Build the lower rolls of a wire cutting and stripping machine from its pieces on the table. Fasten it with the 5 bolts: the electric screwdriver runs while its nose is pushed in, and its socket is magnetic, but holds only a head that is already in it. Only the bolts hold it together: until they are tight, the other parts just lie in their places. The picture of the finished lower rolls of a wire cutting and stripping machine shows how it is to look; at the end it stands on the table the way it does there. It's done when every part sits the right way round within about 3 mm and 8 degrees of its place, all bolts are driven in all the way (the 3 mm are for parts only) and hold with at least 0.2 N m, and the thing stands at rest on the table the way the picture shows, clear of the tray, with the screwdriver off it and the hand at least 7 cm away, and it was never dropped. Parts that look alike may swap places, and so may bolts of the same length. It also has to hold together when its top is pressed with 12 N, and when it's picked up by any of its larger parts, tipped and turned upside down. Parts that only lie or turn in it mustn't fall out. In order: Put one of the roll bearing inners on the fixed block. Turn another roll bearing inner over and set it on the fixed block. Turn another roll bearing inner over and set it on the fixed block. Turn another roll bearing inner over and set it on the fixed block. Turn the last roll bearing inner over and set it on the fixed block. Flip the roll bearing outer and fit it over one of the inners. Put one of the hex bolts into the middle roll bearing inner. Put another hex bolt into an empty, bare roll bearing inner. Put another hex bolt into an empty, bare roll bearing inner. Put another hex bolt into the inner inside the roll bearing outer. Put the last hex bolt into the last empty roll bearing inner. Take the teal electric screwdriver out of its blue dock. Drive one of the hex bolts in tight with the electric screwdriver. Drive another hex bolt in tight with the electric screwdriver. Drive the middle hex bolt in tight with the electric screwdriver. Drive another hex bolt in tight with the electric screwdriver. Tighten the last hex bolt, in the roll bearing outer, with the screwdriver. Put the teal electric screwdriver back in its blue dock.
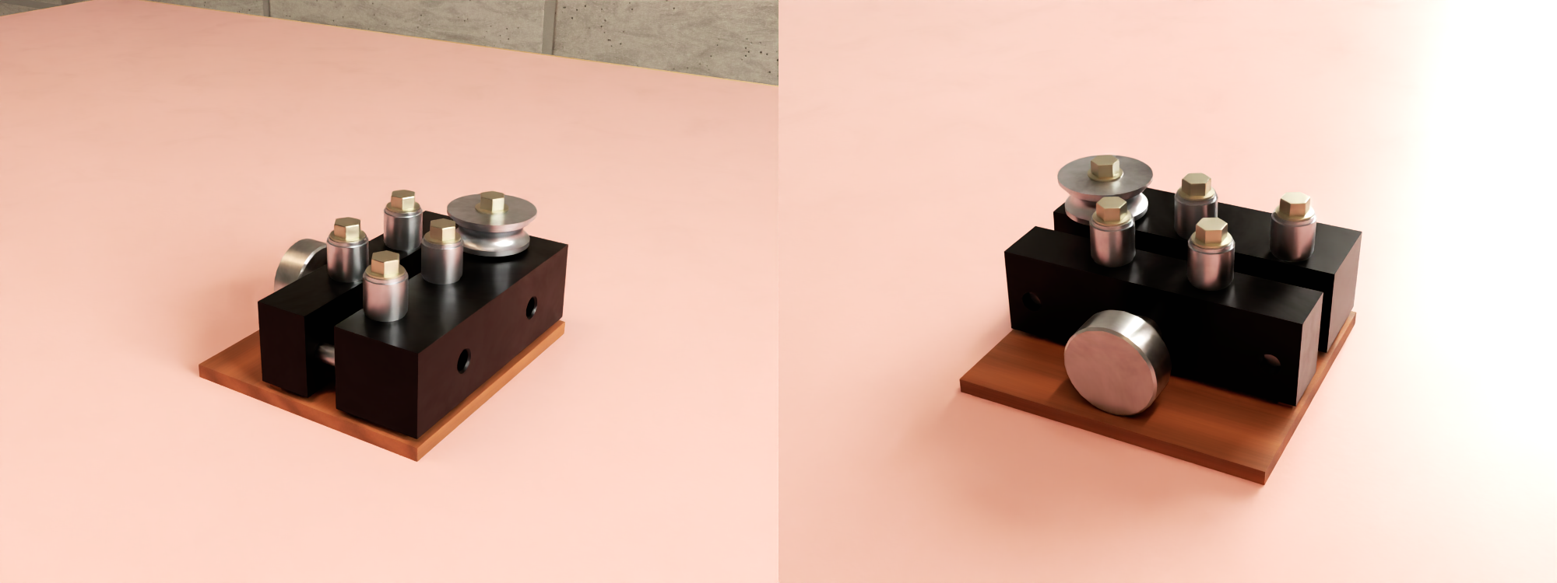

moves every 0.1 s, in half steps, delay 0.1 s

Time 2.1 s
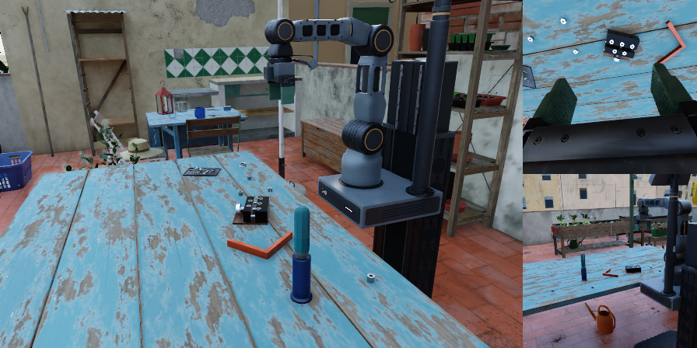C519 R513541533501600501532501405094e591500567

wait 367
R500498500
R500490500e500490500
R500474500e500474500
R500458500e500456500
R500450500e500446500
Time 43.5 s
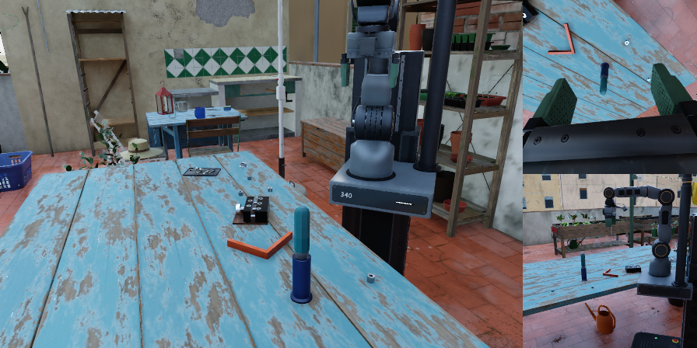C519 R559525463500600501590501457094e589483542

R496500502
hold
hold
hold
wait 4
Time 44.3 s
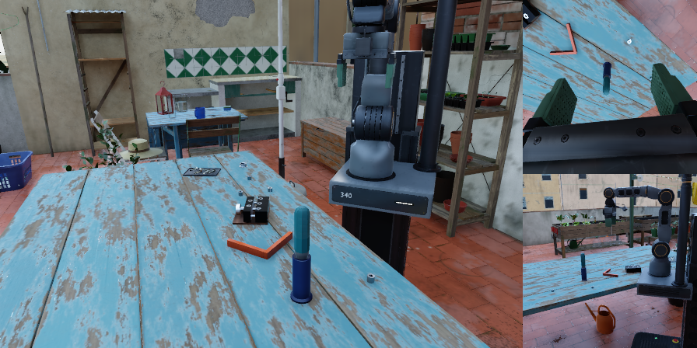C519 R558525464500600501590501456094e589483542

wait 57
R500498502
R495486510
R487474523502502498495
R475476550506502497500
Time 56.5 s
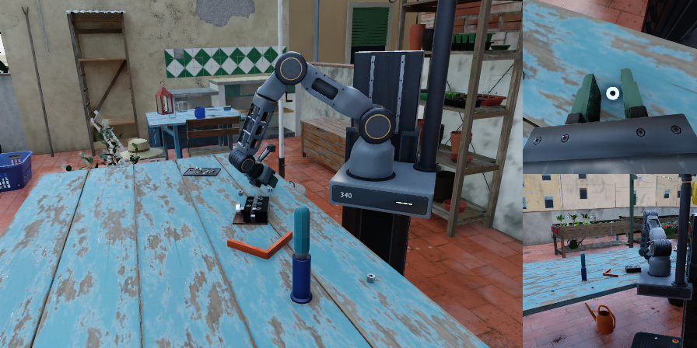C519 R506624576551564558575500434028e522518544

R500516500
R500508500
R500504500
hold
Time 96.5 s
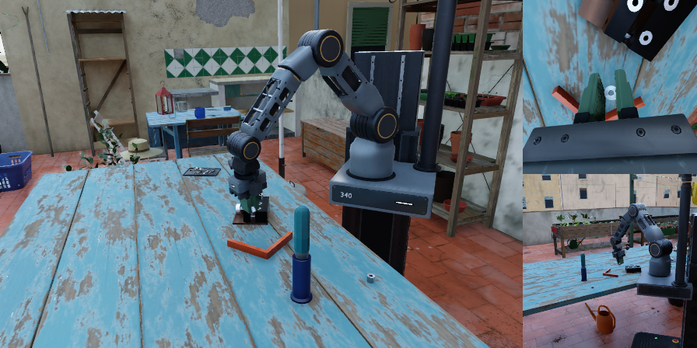C519 R489612496503598521580485558016e540504514

R510490539530512523500
R510490541530514521500
R508490541530512521500
R507490543530512521500
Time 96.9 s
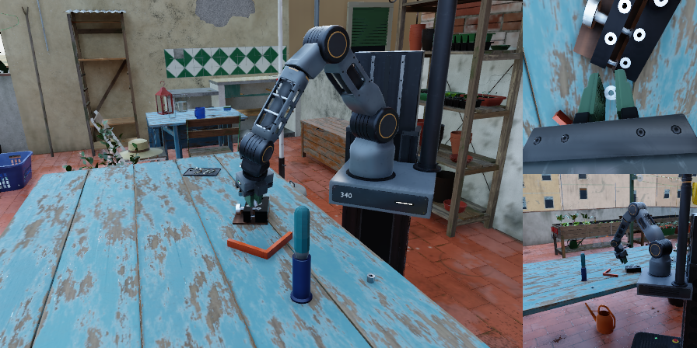C519 R490610504490591541587488548016e543502512

R509490545530512523500
R509492545530512523500
R511494547530512521500
R511500551528512521500
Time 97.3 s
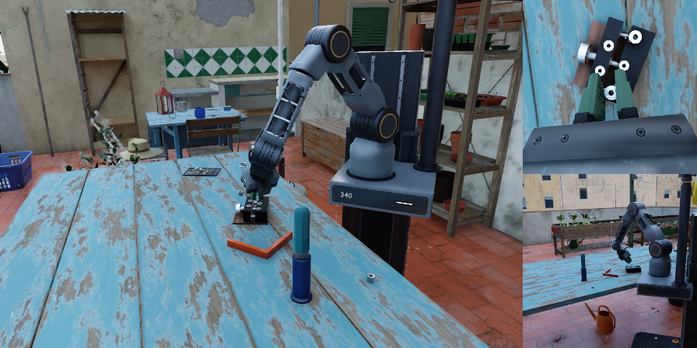C519 R492609513480577560592494539016e544502511

R511508549526510519500
R509516531519508514500
R505522513
R502516502
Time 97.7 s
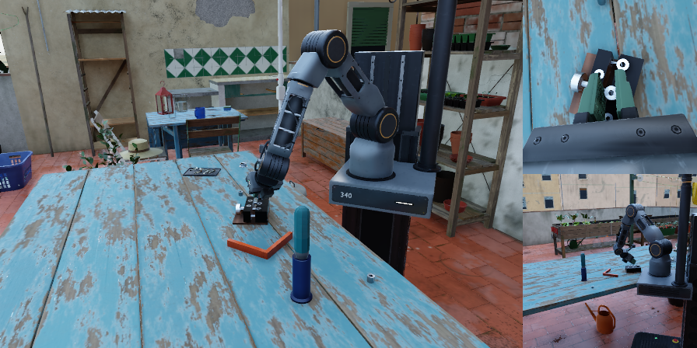C519 R494611521475564573595500532016e542505509

R500506500500500500500
R500500500
hold
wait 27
R500504500
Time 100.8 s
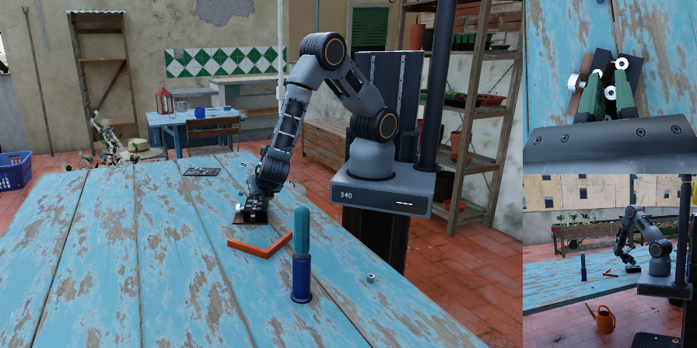C519 R494612522475564573595500532016e541506508

R502510500
R502514502
R500514502
R500510500
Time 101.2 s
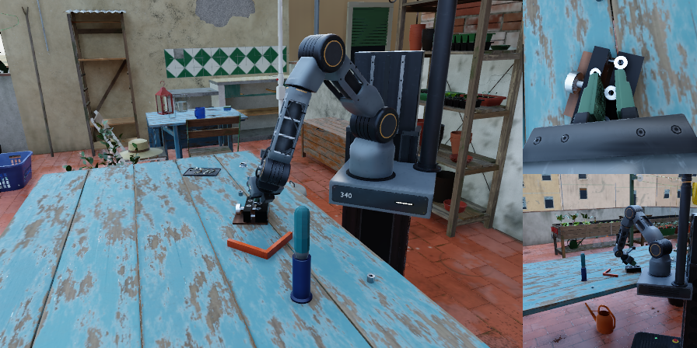C519 R494614522475564573595500532016e540507507

R500506498
R500504500
hold
hold
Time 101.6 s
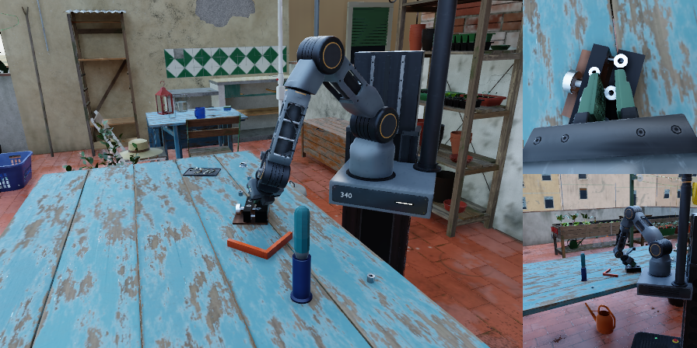C519 R494615522475564573595500532016e539508507

R500500500
hold
hold
R500500500500500500514
R500500500500500500508
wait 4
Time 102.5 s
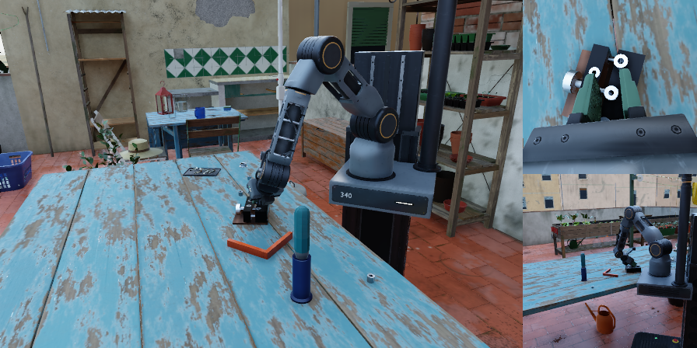C519 R494615522475564573595500532025e539508507

hold
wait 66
R500484500
R500466498500498498504
R515456477493496493500
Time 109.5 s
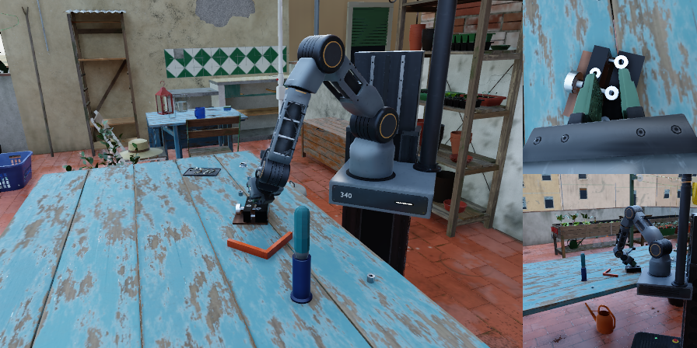C519 R494613522475564573595500532024e539508507

R533458451483494486500
R552470429476490481500
R559486422474488479500
R557500418472488479500
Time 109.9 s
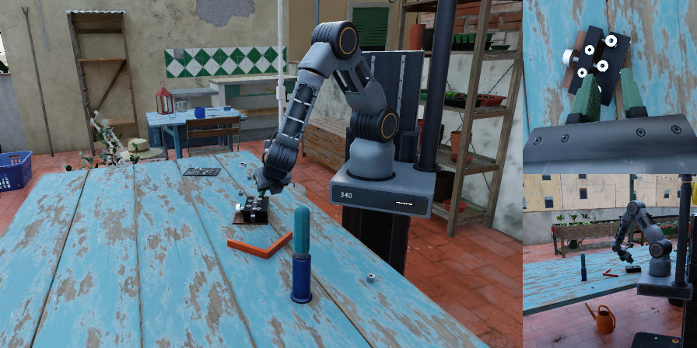C519 R502606511479575563592494538028e549500509

R553506419472488477500
R551510423470488477500
R548512425470488477504
R548510427470488477500
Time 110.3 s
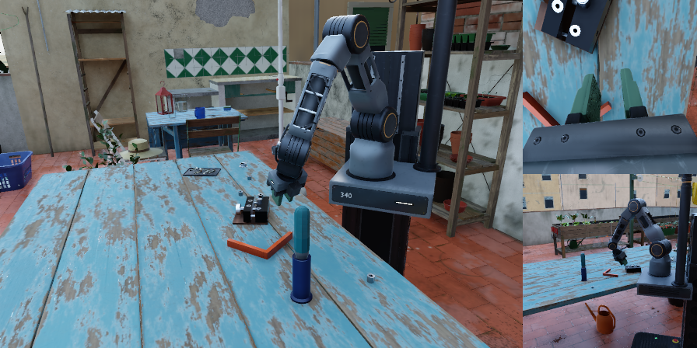C519 R513607495487588545587489548028e556496508

R550508427470488477500
R550506429470488477500
R548506429470488477500
R546506433470488477500
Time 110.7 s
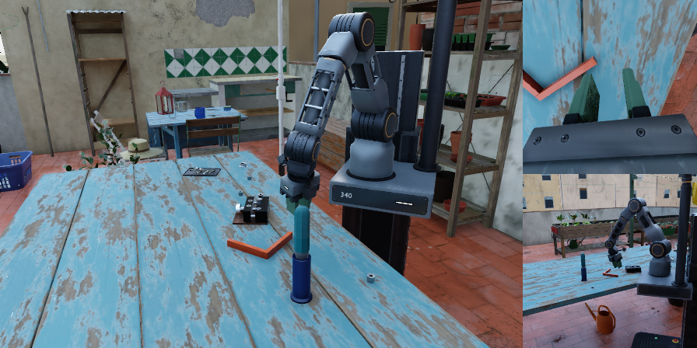C519 R523609480499597526580485558032e559495508

R545504434470488477500
R547504435470488477500
R548504433470488477500
R548504433472488477500
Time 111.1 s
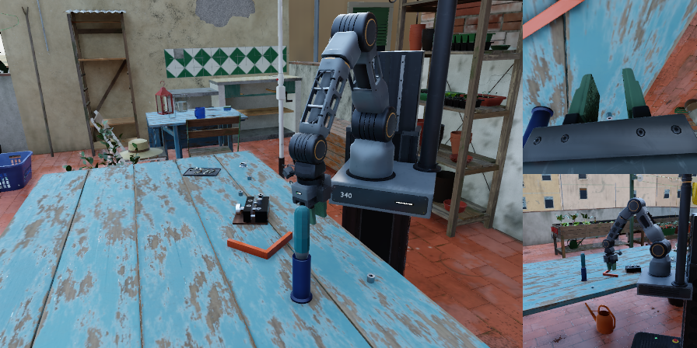C519 R533610467514599506573486567032e561495506

R548504433473488475500
R550506431471488475500
R552506427470488477500
R554506425470488477500
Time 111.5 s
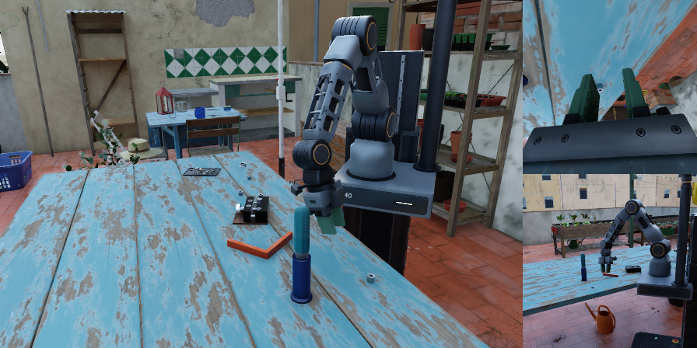C519 R543611453530595489564488576032e560497502

R555506421470488477500
R555510419470488477500
R555516419472488477500
R548528433476490481500
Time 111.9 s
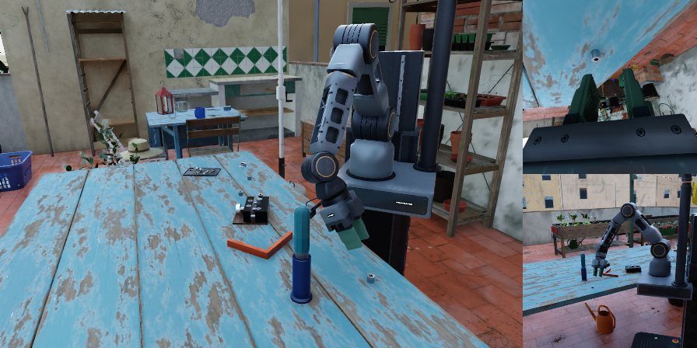C519 R555612437546585474556495583032e559502495

R538536450481494486500
R521536472489496491500
R507532489494498495500
R500520498
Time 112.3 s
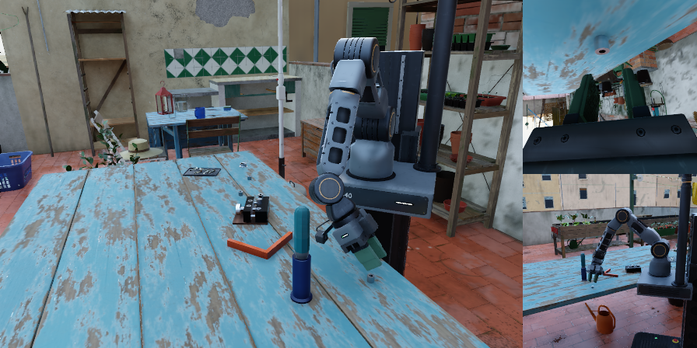C519 R561619428555577468551499586032e558510487

hold
R500502502
hold
hold
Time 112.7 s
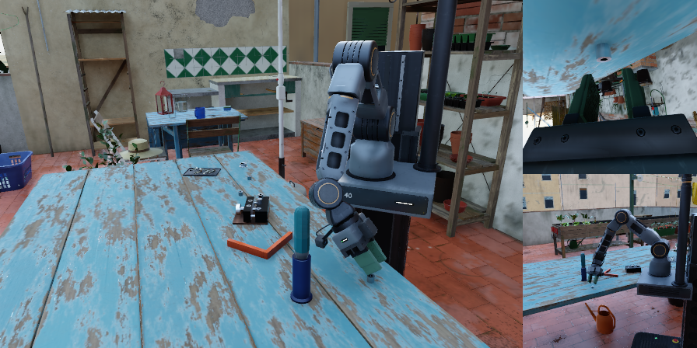C519 R561621428555577467551499586032e557512485

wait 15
R500500500500500500496
R498512498
R498528498
R498532500
R498526500
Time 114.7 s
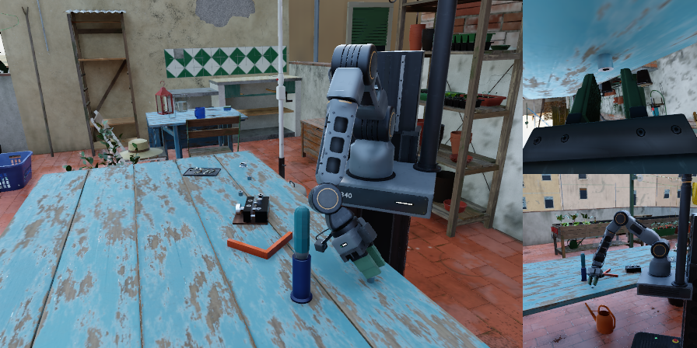C519 R561624428555577468551499586028e556514484

R500516500
R500510498
R500504500
R500502500
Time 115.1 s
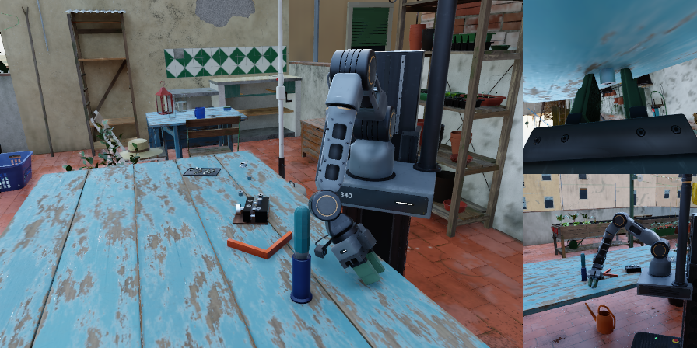C519 R561627427555577468551499586028e555517482

hold
R500500500500500500481
hold
hold
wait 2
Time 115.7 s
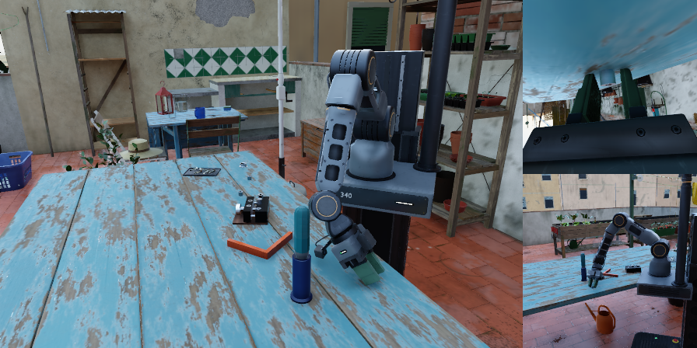C519 R561628428555577467551499586023e555517482

hold
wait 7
R500494500
R500476500
R489460505504500504500
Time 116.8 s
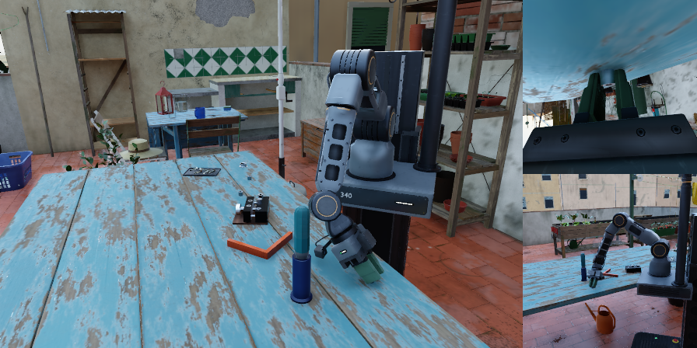C519 R561627427555577467551499586016e555517482

R464456520510500517500
R438466532517500528500
R428480536521502532500
R428492534523502533500
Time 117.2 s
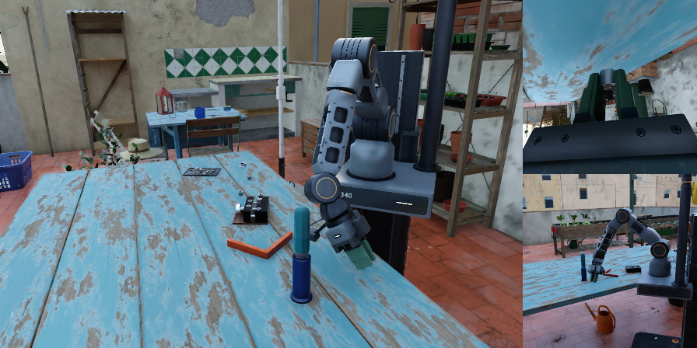C519 R554619431547584472551500586016e557509488

R430500535522500535500
R432500533522500535500
R436500531522502535500
R436500529522502535500
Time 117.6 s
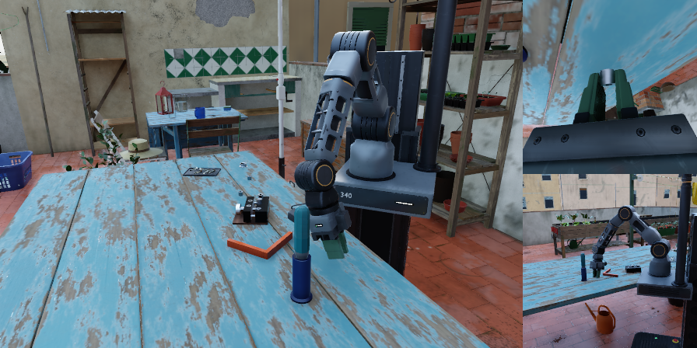C519 R540618438525596486552499585016e557506491

R438500530524500535500
R438498532524500537500
R438500532522502537500
R438498532522502537500
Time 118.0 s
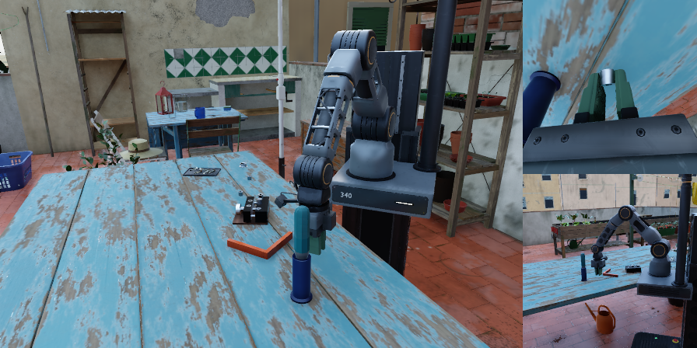C519 R527618444501600502553498585016e557506492

R438500532522500535500
R438498532522500535500
R438498534522502535500
R438498534522502535500
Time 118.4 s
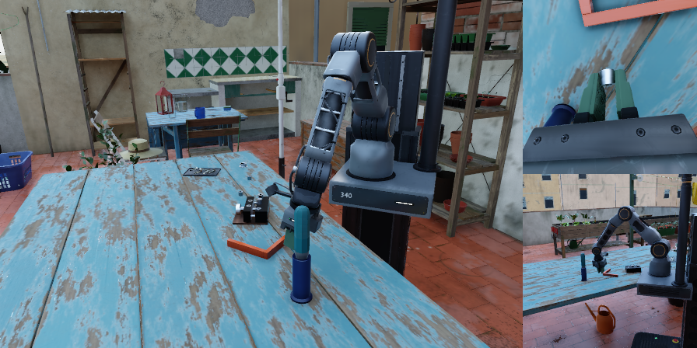C519 R514618451476596517554499584016e557507491

R436498533524500537500
R432500535524500537500
R430502535522500535500
R430506537521502532500
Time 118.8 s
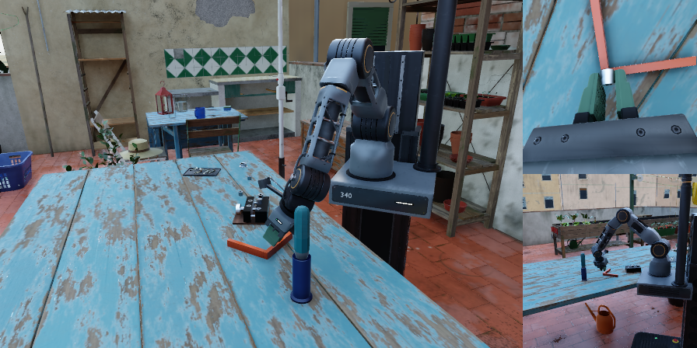C519 R501617457454583531555499584016e554511488

R434516533519502530500
R447524526517500526500
R470530515
R491526507505500507500
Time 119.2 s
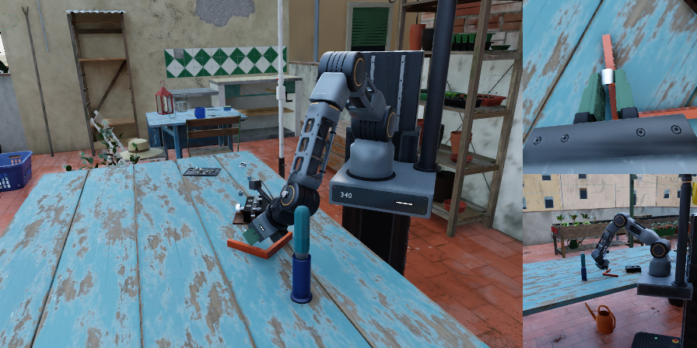C519 R488620464438567541555499583016e549519485

R500516504
hold
hold
hold
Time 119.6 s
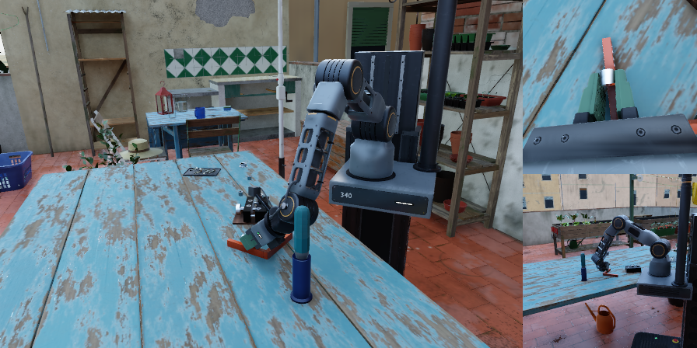C519 R487623465436564543555499583016e547522483

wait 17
R498506502
R498514502
R498516502
R498512500
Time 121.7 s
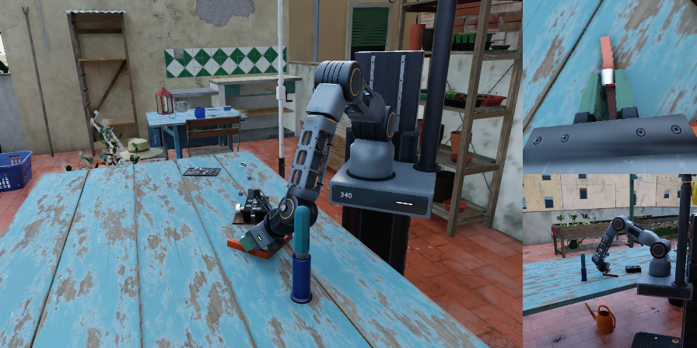C519 R486625465437564543555499583016e547523483

R498508500
R500504500500500502515
R500502500500500502505
hold
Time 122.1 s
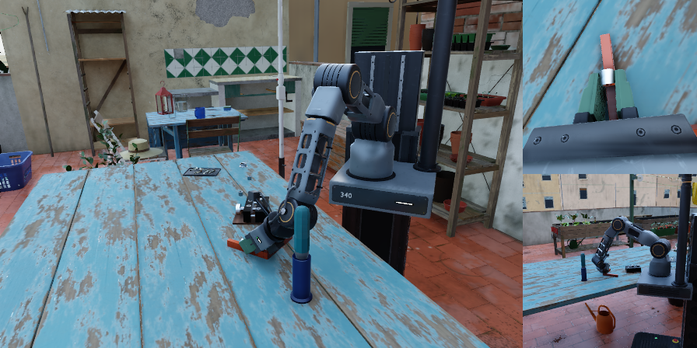C519 R486627465436564543555500583017e546525482

R500500500
hold
hold
R500500500498500498500
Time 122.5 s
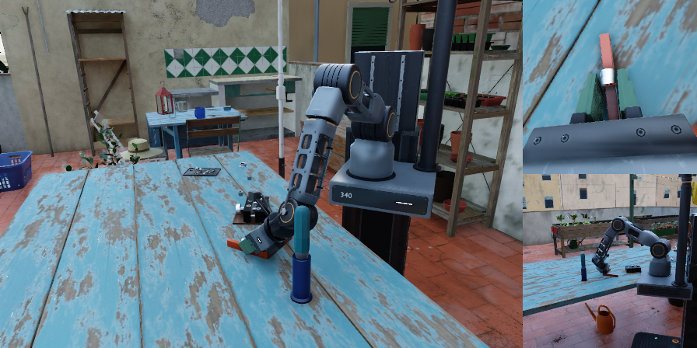C519 R486627465436564543555500583021e546525482

R500498500493500489500
R500498502488502481500
R498496502483502474500
R498496500479500470500
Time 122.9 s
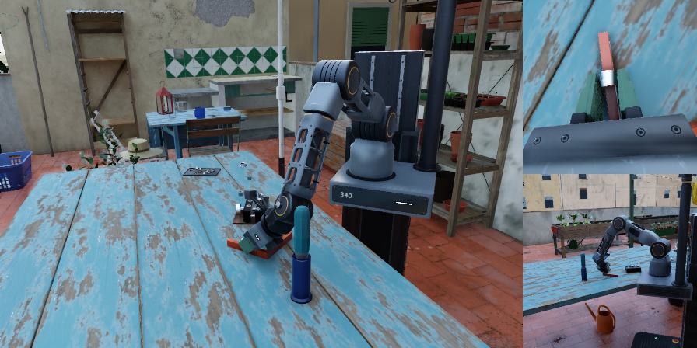C519 R486627465443572539556499583021e546523484

R498496502477500467500
R498498502477500467500
R496498502477500467500
R496498502477500467500
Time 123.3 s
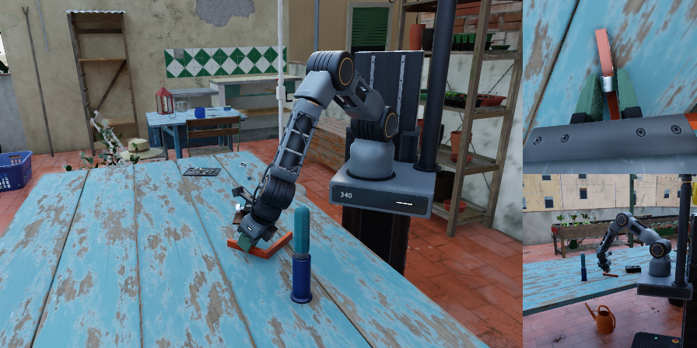C519 R486626466461588527556499583021e543517491

R498496502479500470500
R498498502479500468500
R498498502477500467500
R498500502477500467500
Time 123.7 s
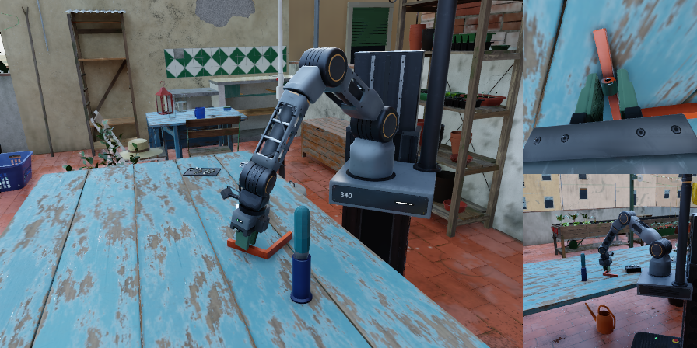C519 R485626466483598513556499583021e539515497

R498500502477500469500
R498502502479500468500
R498500502477498467500
R498500502477498467500
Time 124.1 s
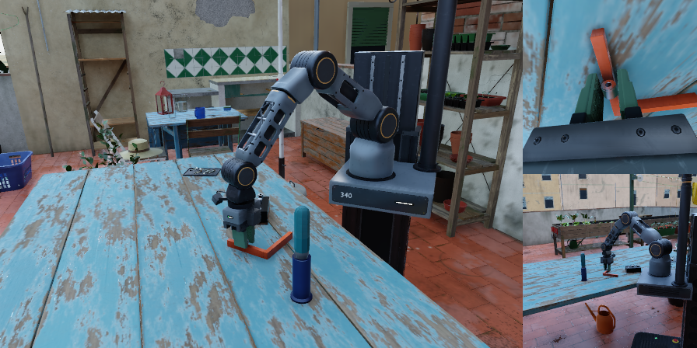C519 R485626466506600497556499583021e534517502

R498502502477500467500
R496504502479500468500
R496504504479500470500
R498502504477500469500
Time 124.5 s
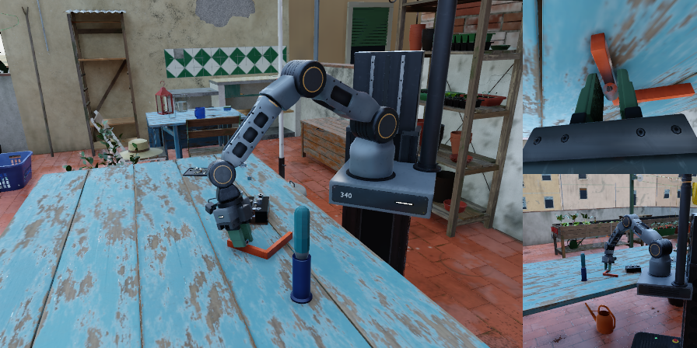C519 R484626467529594482555499583021e527523505

R498502502477500469500
R498504500479500472500
R500504500484500476500
R500502502490500483500
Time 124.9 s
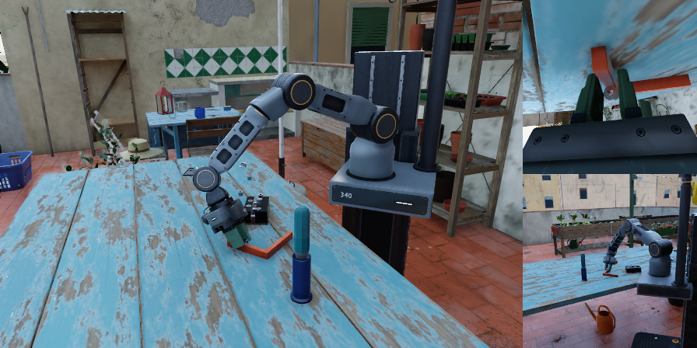C519 R484627467547582469555500583021e521531509

R500500502493500489500
R500500500495500491500
hold
hold
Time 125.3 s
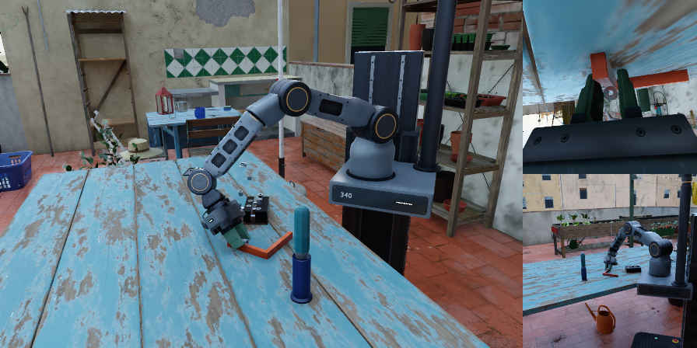C519 R484627467554577465555499583021e519536510

R500500500500500500488
hold
hold
hold
hold
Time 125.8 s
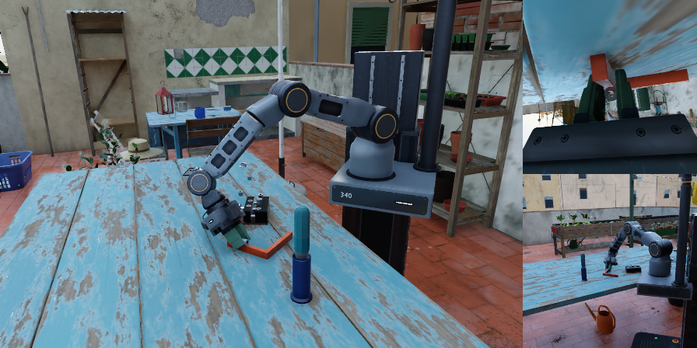C519 R484627467554576465555499583017e518536510

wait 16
R500494500
R500476500
R499460508504502502500
R499456524513506509500
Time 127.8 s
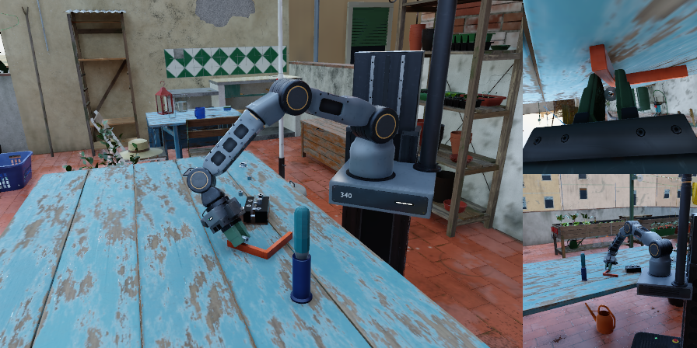C519 R484624467554577465555499583016e519535510

R502462540522510516500
R503470549528510521500
R503480551530510523500
R501488548530512523500
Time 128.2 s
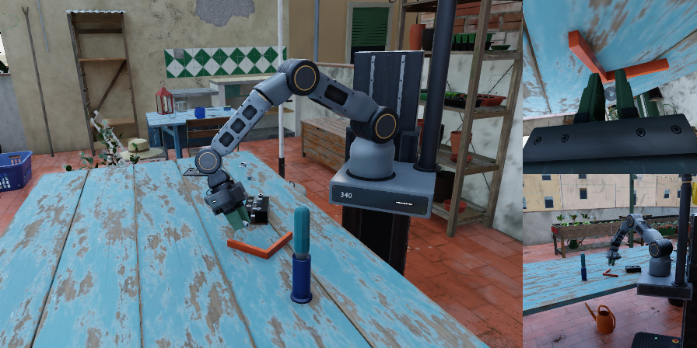C519 R484616475542587475561494579016e524522513

R501492548530512523500
R503492549530512521500
R503492547530512521500
R501492544532512522500
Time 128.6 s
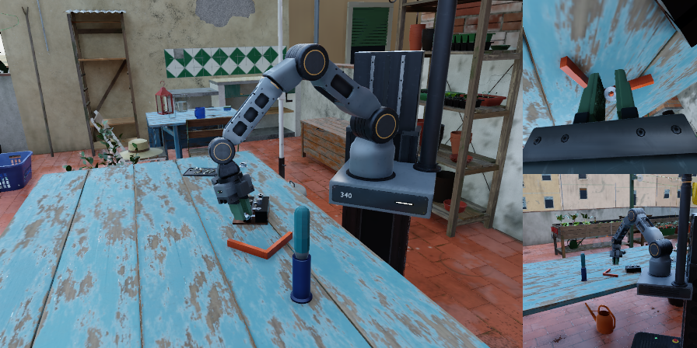C519 R484615486525596491569489571016e530512515

R501494542532512522500
R501494542532512522500
R501494542530510523500
R501492542530510523500
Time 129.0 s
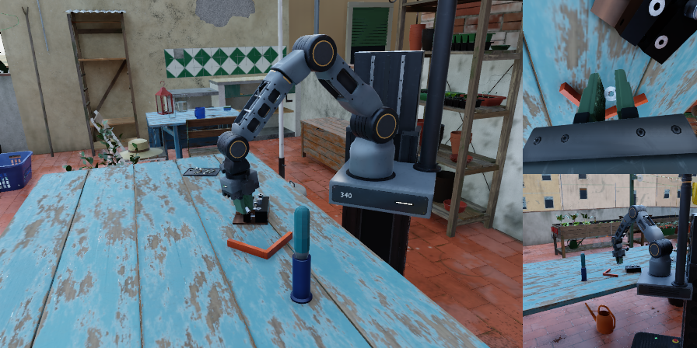C519 R484613495509599511577486562016e536507515

R501492544530512521500
R501490546530512521500
R503490547530512521500
R503490545530512523500
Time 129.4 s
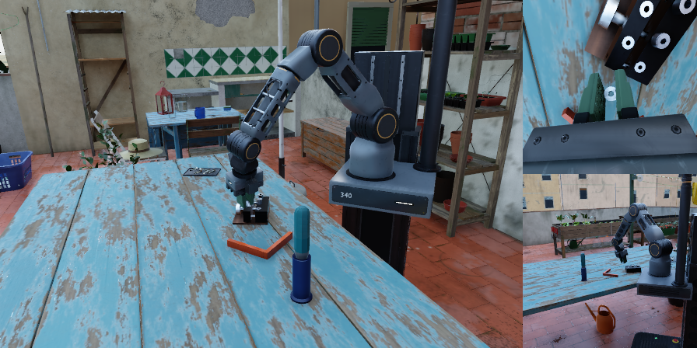C519 R485611504495595532584487553016e539504515

R503490545532512524500
R505492547532512522500
R505492549530512521500
R506494553530512521500
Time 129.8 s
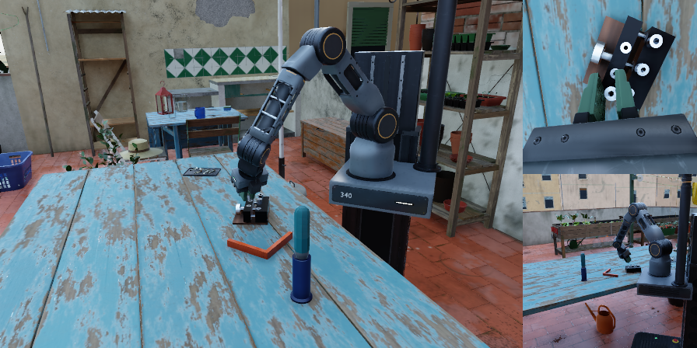C519 R485609514484584552590491543016e541503514

R506496557530512523500
R506502555528510521500
R507510549524510519500
R503518528517506512500
